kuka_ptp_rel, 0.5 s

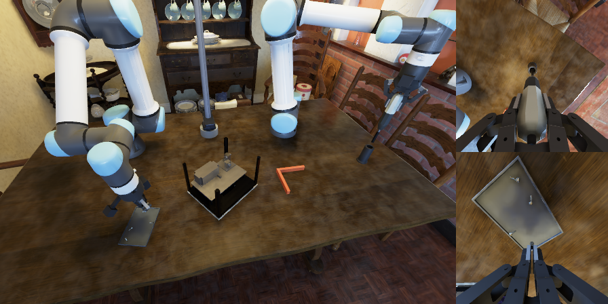R joints -3 8 124 125 86 -133, 482 -295 826, -14 7 -99, -77 -63 7, 2. L joints -60 -13 107 94 90 -120, 377 696 1067, 0 0 -100, 87 50 0, 32. Camera 957 -89 1446, -74 15 -66, 20 98 0

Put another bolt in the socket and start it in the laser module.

R: PTP_REL {A1 -1.27, A2 0.46, A3 -3.50, A4 -11.19, A5 -4.27, A6 15.99}
R: GRIP(0.0)
L: GRIP(22.5)
